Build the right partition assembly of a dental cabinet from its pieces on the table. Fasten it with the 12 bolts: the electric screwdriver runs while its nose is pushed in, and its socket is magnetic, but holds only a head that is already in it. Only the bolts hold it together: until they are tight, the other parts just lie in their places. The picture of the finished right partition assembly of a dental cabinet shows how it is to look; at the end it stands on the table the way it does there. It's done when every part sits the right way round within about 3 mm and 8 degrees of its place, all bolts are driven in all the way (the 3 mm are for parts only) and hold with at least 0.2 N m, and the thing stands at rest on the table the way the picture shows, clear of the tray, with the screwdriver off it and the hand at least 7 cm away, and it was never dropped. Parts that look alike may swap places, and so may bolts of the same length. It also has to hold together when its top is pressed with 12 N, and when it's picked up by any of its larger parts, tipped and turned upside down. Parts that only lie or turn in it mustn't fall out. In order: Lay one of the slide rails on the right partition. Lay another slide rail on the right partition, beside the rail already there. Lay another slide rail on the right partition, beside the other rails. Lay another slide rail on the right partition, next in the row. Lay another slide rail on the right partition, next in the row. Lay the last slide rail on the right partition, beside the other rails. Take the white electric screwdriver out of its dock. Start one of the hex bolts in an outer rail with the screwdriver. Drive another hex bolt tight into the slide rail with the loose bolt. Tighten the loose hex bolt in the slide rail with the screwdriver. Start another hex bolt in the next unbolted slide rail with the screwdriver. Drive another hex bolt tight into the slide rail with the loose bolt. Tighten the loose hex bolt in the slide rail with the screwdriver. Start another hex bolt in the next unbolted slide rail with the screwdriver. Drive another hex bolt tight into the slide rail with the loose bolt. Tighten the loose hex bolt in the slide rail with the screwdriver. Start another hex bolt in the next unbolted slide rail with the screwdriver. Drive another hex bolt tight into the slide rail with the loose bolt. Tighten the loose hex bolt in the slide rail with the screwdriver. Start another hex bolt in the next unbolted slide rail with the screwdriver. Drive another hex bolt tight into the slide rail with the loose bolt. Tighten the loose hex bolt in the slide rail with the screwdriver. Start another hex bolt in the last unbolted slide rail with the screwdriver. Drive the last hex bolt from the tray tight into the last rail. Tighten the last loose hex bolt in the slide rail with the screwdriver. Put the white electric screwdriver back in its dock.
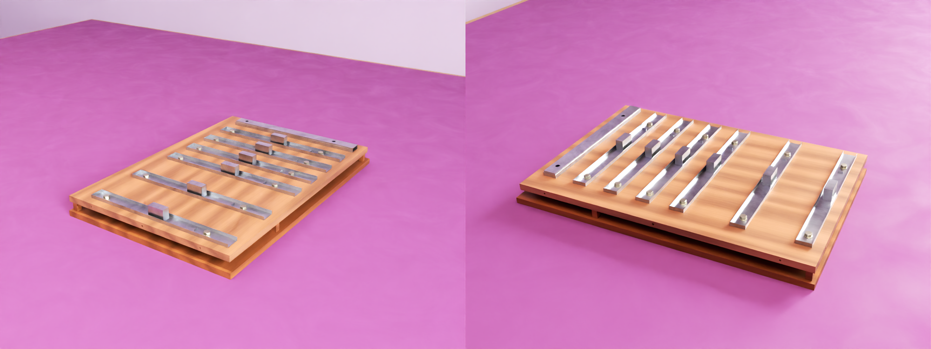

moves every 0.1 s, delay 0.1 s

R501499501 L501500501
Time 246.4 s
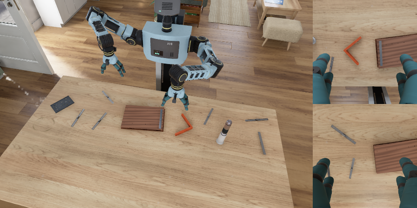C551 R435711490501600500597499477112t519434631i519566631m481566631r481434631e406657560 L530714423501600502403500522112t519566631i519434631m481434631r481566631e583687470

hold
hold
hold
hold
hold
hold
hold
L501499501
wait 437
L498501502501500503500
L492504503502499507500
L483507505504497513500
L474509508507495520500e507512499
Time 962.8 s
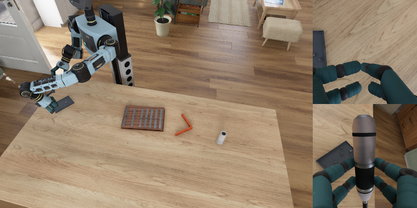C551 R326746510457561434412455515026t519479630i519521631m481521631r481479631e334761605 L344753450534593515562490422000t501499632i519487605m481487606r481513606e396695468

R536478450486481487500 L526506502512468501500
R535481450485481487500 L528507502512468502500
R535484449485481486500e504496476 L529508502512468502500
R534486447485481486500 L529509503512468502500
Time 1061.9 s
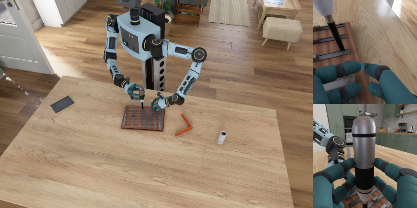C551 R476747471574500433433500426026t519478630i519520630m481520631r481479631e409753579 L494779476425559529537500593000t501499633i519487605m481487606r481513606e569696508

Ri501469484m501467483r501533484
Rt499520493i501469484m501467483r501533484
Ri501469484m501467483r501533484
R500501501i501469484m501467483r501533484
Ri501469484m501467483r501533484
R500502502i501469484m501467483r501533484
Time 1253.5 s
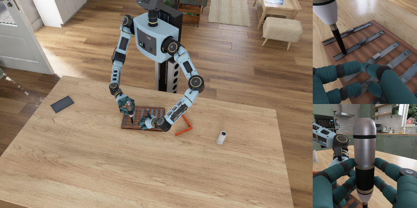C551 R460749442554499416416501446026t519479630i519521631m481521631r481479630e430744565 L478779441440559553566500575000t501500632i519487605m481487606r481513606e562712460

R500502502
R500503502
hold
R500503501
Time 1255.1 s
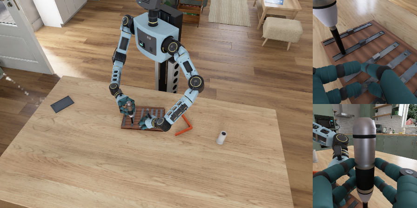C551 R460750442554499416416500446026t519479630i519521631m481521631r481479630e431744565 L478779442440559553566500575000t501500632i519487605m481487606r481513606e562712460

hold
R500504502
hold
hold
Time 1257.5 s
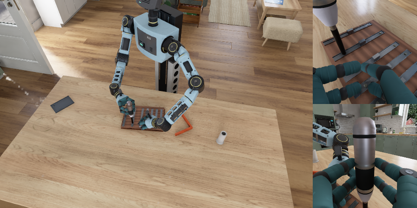C551 R460750442554499416416500446026t519479630i519521631m481521631r481479630e437746565 L478779442440559553566500575000t501500632i519487605m481487606r481513606e562712460

hold
hold
R500500502
hold
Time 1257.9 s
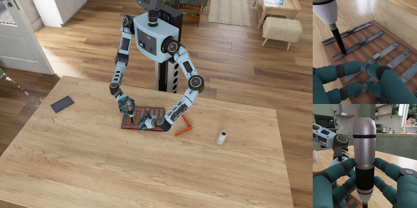C551 R460749442554499416416501446026t519479630i519521631m481521631r481479630e437746565 L478779442440559553566500575000t501500632i519487605m481487606r481513606e562712460

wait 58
Ri501468484
Ri501468484m501467483r501532484
Ri501468484m501467483r501532484
Ri501468484m501467483r501532484
Ri501468484m501467483r501532484
Ri501468484m501467483r501532484
Ri501468484m501467483r501532484
Ri501468484m501467483r501532484
Ri501468484m501467483r501532484
Ri501468484m501467483r501532484
Ri501468484m501467483r501532484
Ri501468484m501467483r501532484
Ri501468484m501467483r501532484
Ri501468484m501467483r501532484
Ri501468484m501467483r501532484
Ri501468484m501467483r501532484
Ri501468484m501467483r501532484
Ri501468484m501467483r501532484
Ri501468484m501467483r501532484
Ri501468484m501467483r501532484
Ri501468484m501467483r501532484
Ri501468484m501467483r501532484
Ri501468484m501467483r501532484
Ri501468484m501467483r501532484
Ri501468484m501467483r501532484
Ri501468484m501467483r501532484
Ri501468484m501467483r501532484
Ri501468484m501467483r501532484
Ri501468484m501467483r501532484
Ri501468484m501467483r501532484
Ri501468484m501467483r501532484
Ri501468484m501467483r501532484
Ri501468484m501467483r501532484
Ri501468484m501467483r501532484
Ri501468484m501467483r501532484
Ri501468484m501467483r501532484
Ri501468484m501467483r501532484
Ri501468484m501467483r501532484
Ri501468484m501467483r501532484
Ri501468484m501467483r501532484
Ri501468484m501467483r501532484
Ri501468484m501467483r501532484
Ri501468484m501467483r501532484
Ri501468484m501467483r501532484
Ri501468484m501467483r501532484
Ri501468484m501467483r501532484
Ri501468484m501467483r501532484
Ri501468484m501467483r501532484
Ri501468484m501467483r501532484
Ri501468484m501467483r501532484
Ri501468484m501467483r501532484
Ri501468484m501467483r501532484
Ri501468484m501467483r501532484
Ri501468484m501467483r501532484
Ri501468484m501467483r501532484
Ri501468484m501467483r501532484
Ri501468484m501467483r501532484
Ri501468484m501467483r501532484
Ri501468484m501467483r501532484
Ri501468484m501467483r501532484
Ri501468484m501467483r501532484
Ri501468484m501467483r501532484
Ri501468484m501467483r501532484
Ri501468484m501467483r501532484
Ri501468484m501467483r501532484
Ri501468484m501467483r501532484
Ri501468484m501467483r501532484
Ri501468484m501467483r501532484
Ri501468484m501467483r501532484
Ri501468484m501467483r501532484
Ri501468484m501467483r501532484
Ri501468484m501467483r501532484
Ri501468484m501467483r501532484
Ri501468484m501467483r501532484
Ri501468484m501467483r501532484
Ri501468484m501467483r501532484
Ri501468484m501467483r501532484
R500499502i501468484m501467483r501532484
R500498502i501468484m501467483r501532484
Ri501468484m501467483r501532484
R500497502i501468484m501467483r501532484
R500496502i501468484m501467483r501532484
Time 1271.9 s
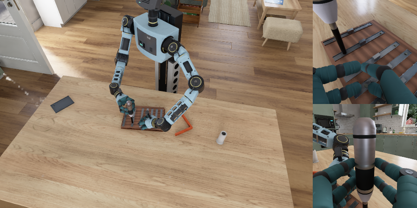C551 R460749443554499416416501446026t519479630i519521631m481521631r481479630e436746565 L478779441440559553566500575000t501500632i519487605m481487606r481513606e562712460

R501495502i501468484m501467483r501532484
Ri501468484m501467483r501532484
Ri501468484m501467483r501532484
Ri501468484m501467483r501532484
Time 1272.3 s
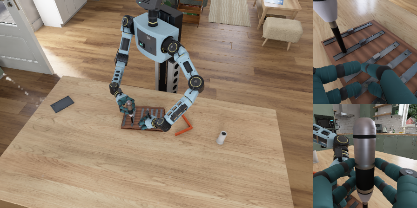C551 R460748443554499416416501446026t519479630i519521631m481521631r481479630e436746565 L478779441440559553566500575000t501500632i519487605m481487606r481513606e562712460

Ri501468484m501467483r501532484
Ri501468484m501467483r501532484
Ri501468484m501467483r501532484
Ri501468484m501467483r501532484
Ri501468484m501467483r501532484
R500497502i501468484m501467483r501532484
R500496502i501468484m501467483r501532484
R500493503i501468484m501467483r501532484
R500491503i501468484m501467483r501532484
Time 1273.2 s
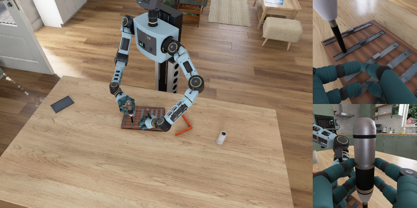C551 R460748443554499416416501446026t519479630i519521631m481521631r481479630e436746565 L478779441440559553566500575000t501500632i519487605m481487606r481513606e562712460

R500488503i501468484m501467483r501532484
R500487502i501468484m501467483r501532484
R500490502i501468484m501467483r501532484
R500493502i501468484m501467483r501532484
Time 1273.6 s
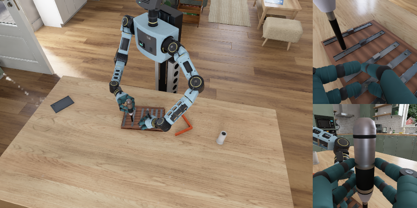C551 R460745443554499416416501446026t519479630i519521631m481521631r481479630e435746566 L478779441440559553566500575000t501500632i519487605m481487606r481513606e562712460

Ri501468484m501467483r501532484
Ri501468484m501467483r501532484
Ri501468484m501467483r501532484
Ri501468484m501467483r501532484
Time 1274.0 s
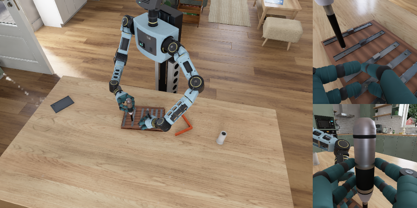C551 R460743443554499416416501446026t519479630i519521631m481521631r481479630e434746566 L478779441440559553566500575000t501500632i519487605m481487606r481513606e562712460

Ri501468484m501467483r501532484
Ri501468484m501467483r501532484
Ri501468484m501467483r501532484
Ri501468484m501467483r501532484
Ri501468484m501467483r501532484
Ri501468484m501467483r501532484
Ri501468484m501467483r501532484
Ri501468484m501467483r501532484
Ri501468484m501467483r501532484
Ri501468484m501467483r501532484
Ri501468484m501467483r501532484
Ri501468484m501467483r501532484
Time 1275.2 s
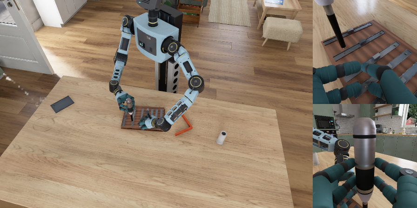C551 R460743443554499416416501446026t519479630i519521631m481521631r481479630e434746566 L478779441440559553566500575000t501500632i519487605m481487606r481513606e562712460

Ri501468484m501467483r501532484
Ri501468484m501467483r501532484
Ri501468484m501467483r501532484
Ri501468484m501467483r501532484
Ri501468484m501467483r501532484
Ri501468484m501467483r501532484
Ri501468484m501467483r501532484
Ri501468484m501467483r501532484
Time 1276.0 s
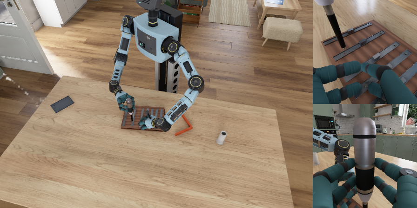C551 R460743443554499416416501446026t519479630i519521631m481521631r481479630e434746566 L478779441440559553566500575000t501500632i519487605m481487606r481513606e562712460

Ri501468484m501467483r501532484
Ri501468484m501467483r501532484
Ri501468484m501467483r501532484
Ri501468484m501467483r501532484
Ri501468484m501467483r501532484
Ri501468484m501467483r501532484
Ri501468484m501467483r501532484
Ri501468484m501467483r501532484
Ri501468484m501467483r501532484
Ri501468484m501467483r501532484
Ri501468484m501467483r501532484
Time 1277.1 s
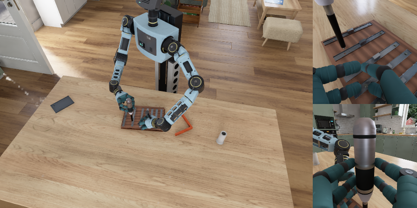C551 R460743443554499416416501446026t519479630i519521631m481521631r481479630e434746566 L478779441440559553566500575000t501500632i519487605m481487606r481513606e562712460

Ri501468484m501467483r501532484
Ri501468484m501467483r501532484
Ri501468484m501467483r501532484
Ri501468484m501467483r501532484
Ri501468484m501467483r501532484
Ri501468484m501467483r501532484
Ri501468484m501467483r501532484
Ri501468484m501467483r501532484
Ri501468484m501467483r501532484
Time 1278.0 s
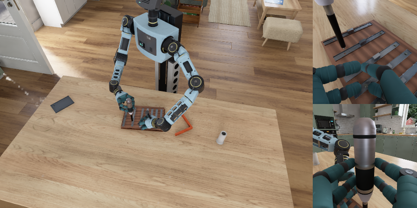C551 R460743443554499416416501446026t519479630i519521631m481521631r481479630e434746566 L478779441440559553566500575000t501500632i519487605m481487606r481513606e562712460

Ri501468484m501467483r501532484
Ri501468484m501467483r501532484
Ri501468484m501467483r501532484
Ri501468484m501467483r501532484
Ri501468484m501467483r501532484
Ri501468484m501467483r501532484
Ri501468484m501467483r501532484
Ri501468484m501467483r501532484
Ri501468484m501467483r501532484
Ri501468484m501467483r501532484
Ri501468484m501467483r501532484
Ri501468484m501467483r501532484
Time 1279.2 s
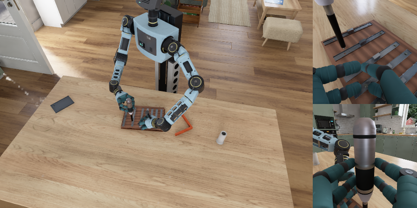C551 R460743443554499416416501446026t519479630i519521631m481521631r481479630e434746566 L478779441440559553566500575000t501500632i519487605m481487606r481513606e562712460

Ri501468484m501467483r501532484
Ri501468484m501467483r501532484
Ri501468484m501467483r501532484
Ri501468484m501467483r501532484
Ri501468484m501467483r501532484
Ri501468484m501467483r501532484
Ri501468484m501467483r501532484
Ri501468484m501467483r501532484
Ri501468484m501467483r501532484
Ri501468484m501467483r501532484
Ri501468484m501467483r501532484
Ri501468484m501467483r501532484
Ri501468484m501467483r501532484
Ri501468484m501467483r501532484
Ri501468484m501467483r501532484
Ri501468484m501467483r501532484
Ri501468484m501467483r501532484
Ri501468484m501467483r501532484
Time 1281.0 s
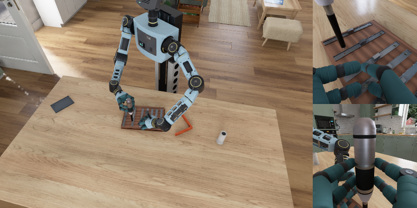C551 R460743443554499416416501446026t519479630i519521631m481521631r481479630e434746566 L478779441440559553566500575000t501500632i519487605m481487606r481513606e562712460

Ri501468484m501467483r501532484
Ri501468484m501467483r501532484
Ri501468484m501467483r501532484
Ri501468484m501467483r501532484
Ri501468484m501467483r501532484
Ri501468484m501467483r501532484
Ri501468484m501467483r501532484
Ri501468484m501467483r501532484
Ri501468484m501467483r501532484
Ri501468484m501467483r501532484
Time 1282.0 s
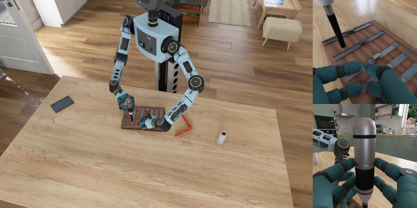C551 R460743443554499416416501446026t519479630i519521631m481521631r481479630e434746566 L478779441440559553566500575000t501500632i519487605m481487606r481513606e562712460

Ri501468484m501467483r501532484
Ri501468484m501467483r501532484
Ri501468485m501467483r501532484
Ri501468485m501467483r501532484
Ri501468484m501467483r501532484
Ri501468484m501467483r501532484
Ri501468484m501467483r501532484
Ri501468484m501467483r501532484
Ri501468484m501467483r501532484
Ri501468484m501467483r501532484
Ri501468484m501467483r501532484
Ri501468484m501467483r501532484
Ri501468484m501467483r501532484
Ri501468484m501467483r501532484
Ri501468484m501467483r501532484
Ri501468484m501467483r501532484
Ri501468484m501467483r501532484
Ri501468484m501467483r501532484
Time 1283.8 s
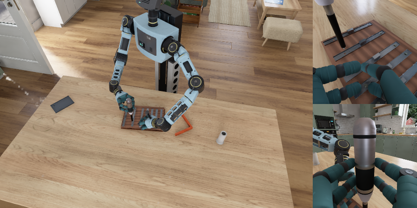C551 R460743443554499416416501446026t519479630i519521631m481521631r481479630e434746566 L478779441440559553566500575000t501500632i519487605m481487606r481513606e562712460

Ri501468484m501467483r501532484
Ri501468484m501467483r501532484
Ri501468484m501467483r501532484
Ri501468484m501467483r501532484
Ri501468484m501467483r501532484
Ri501468484m501467483r501532484
Ri501468484m501467483r501532484
Ri501468484m501467483r501532484
Ri501468484m501467483r501532484
Ri501468484m501467483r501532484
Ri501468484m501467483r501532484
Ri501468484m501467483r501532484
Ri501468484m501467483r501532484
Ri501468484m501467483r501532484
Ri501468484m501467483r501532484
Ri501468484m501467483r501532484
Ri501468484m501467483r501532484
Ri501468484m501467483r501532484
Ri501468484m501467483r501532484
Ri501468484m501467483r501532484
Ri501468484m501467483r501532484
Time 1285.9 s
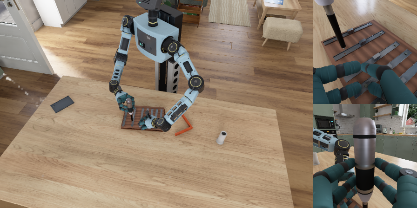C551 R460743443554499416416501446026t519479630i519521631m481521631r481479630e434746566 L478779441440559553566500575000t501500632i519487605m481487606r481513606e562712460

Ri501468484m501467483r501532484
Ri501468484m501467483r501532484
Ri501468484m501467483r501532484
Ri501468484m501467483r501532484
Ri501468484m501467483r501532484
Ri501468484m501467483r501532484
Ri501468484m501467483r501532484
Ri501468484m501467483r501532484
Ri501468484m501467483r501532484
Ri501468484m501467483r501532484
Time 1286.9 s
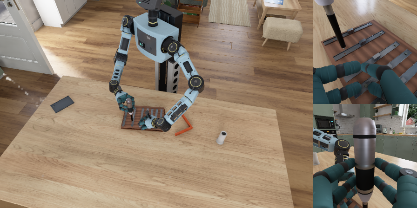C551 R460743443554499416416501446026t519479630i519521631m481521631r481479630e434746566 L478779441440559553566500575000t501500632i519487605m481487606r481513606e562712460

Ri501468484m501467483r501532484
Ri501468484m501467483r501532484
Ri501468484m501467483r501532484
Ri501468484m501467483r501532484
Ri501468484m501467483r501532484
Ri501468484m501467483r501532484
Ri501468484m501467483r501532484
Ri501468484m501467483r501532484
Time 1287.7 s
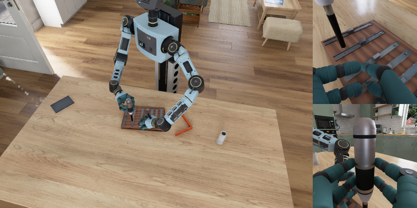C551 R460743443554499416416501446026t519479630i519521631m481521631r481479630e434746566 L478779441440559553566500575000t501500632i519487605m481487606r481513606e562712460

Ri501468484m501467483r501532484
Ri501468484m501467483r501532484
Ri501468484m501467483r501532484
Ri501468484m501467483r501532484
Ri501468484m501467483r501532484
Ri501468484m501467483r501532484
Ri501468484m501467483r501532484
Ri501468484m501467483r501532484
Ri501468484m501467483r501532484
Ri501468484m501467483r501532484
Ri501468484m501467483r501532484
Ri501468484m501467483r501532484
Ri501468484m501467483r501532484
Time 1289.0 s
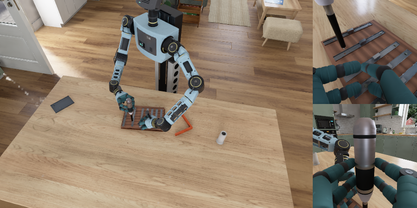C551 R460743443554499416416501446026t519479630i519521631m481521631r481479630e434746566 L478779441440559553566500575000t501500632i519487605m481487606r481513606e562712460

Ri501468484m501467483r501532484
Ri501468484m501467483r501532484
Ri501468484m501467483r501532484
Ri501468484m501467483r501532484
Ri501468484m501467483r501532484
Ri501468484m501467483r501532484
Ri501468484m501467483r501532484
Ri501468484m501467483r501532484
Ri501468484m501467483r501532484
Ri501468484m501467483r501532484
Ri501468484m501467483r501532484
Ri501468484m501467483r501532484
Ri501468484m501467483r501532484
Ri501468484m501467483r501532484
Ri501468484m501467483r501532484
Ri501468484m501467483r501532484
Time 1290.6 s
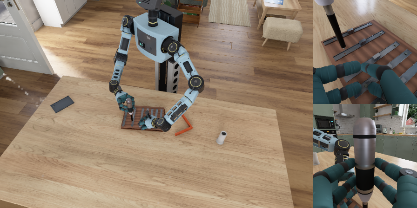C551 R460743443554499416416501446026t519479630i519521631m481521631r481479630e434746566 L478779441440559553566500575000t501500632i519487605m481487606r481513606e562712460

Ri501468484m501467483r501532484
Ri501468484m501467483r501532484
Ri501468484m501467483r501532484
Ri501468484m501467483r501532484
Ri501468484m501467483r501532484
Ri501468484m501467483r501532484
Ri501468484m501467483r501532484
Ri501468484m501467483r501532484
Ri501468484m501467483r501532484
Ri501468484m501467483r501532484
Ri501468484m501467483r501532484
Ri501468484m501467483r501532484
Ri501468484m501467483r501532484
Ri501468484m501467483r501532484
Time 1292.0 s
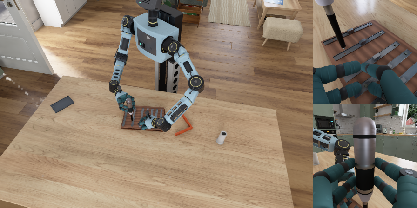C551 R460743443554499416416501446026t519479630i519521631m481521631r481479630e434746566 L478779441440559553566500575000t501500632i519487605m481487606r481513606e562712460

Ri501468484m501467483r501532484
Ri501468484m501467483r501532484
Ri501468484m501467483r501532484
Ri501468484m501467483r501532484
Ri501468484m501467483r501532484
Ri501468484m501467483r501532484
Ri501468484m501467483r501532484
Ri501468484m501467483r501532484
Ri501468484m501467483r501532484
Ri501468484m501467483r501532484
Ri501468484m501467483r501532484
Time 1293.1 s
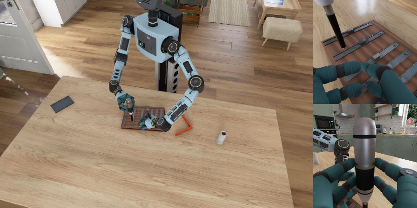C551 R460743443554499416416501446026t519479630i519521631m481521631r481479630e434746566 L478779441440559553566500575000t501500632i519487605m481487606r481513606e562712460

Ri501468484m501467483r501532484
Ri501468484m501467483r501532484
Ri501468484m501467483r501532484
Ri501468484m501467483r501532484
Ri501468484m501467483r501532484
Ri501468484m501467483r501532484
Ri501468484m501467483r501532484
Ri501468484m501467483r501532484
Ri501468484m501467483r501532484
Ri501468484m501467483r501532484
Ri501468484m501467483r501532484
Ri501468484m501467483r501532484
Ri501468484m501467483r501532484
Ri501468484m501467483r501532484
Ri501468484m501467483r501532484
Ri501468484m501467483r501532484
Ri501468484m501467483r501532484
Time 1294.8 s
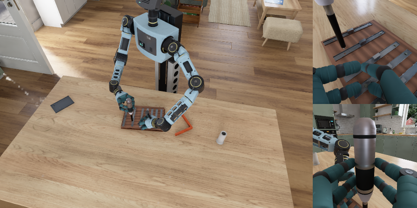C551 R460743443554499416416501446026t519479630i519521631m481521631r481479630e434746566 L478779441440559553566500575000t501500632i519487605m481487606r481513606e562712460

Ri501468484m501467483r501532484
Ri501468484m501467483r501532484
Ri501468484m501467483r501532484
Ri501468484m501467483r501532484
Ri501468484m501467483r501532484
Ri501468484m501467483r501532484
